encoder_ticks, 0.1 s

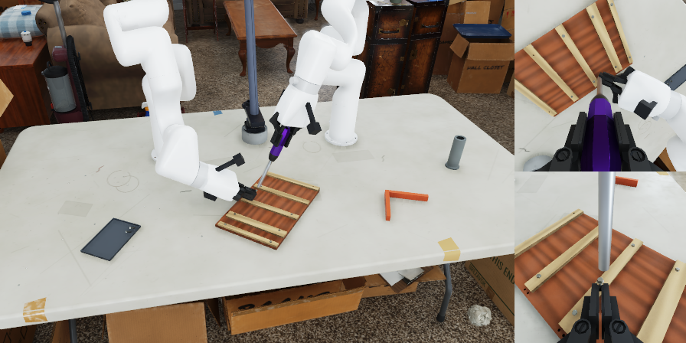R joints -13 17 22 141 81 52 -151, 431 -101 67, 0 85 -52, 100 0 0, 2. L joints 19 -5 17 124 24 49 42, 435 -1 250, 3 -37 -93, 36 -86 36, 27. Camera 1471 -265 861, -81 15 -56, 18 98 0
1905,2244,2300,3647,2969,2643,326,2,2260,1992,2236,3455,2323,2605,2531,27

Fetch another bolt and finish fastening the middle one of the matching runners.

1905,2244,2300,3647,2969,2643,326,1,2261,1994,2237,3460,2326,2599,2529,2
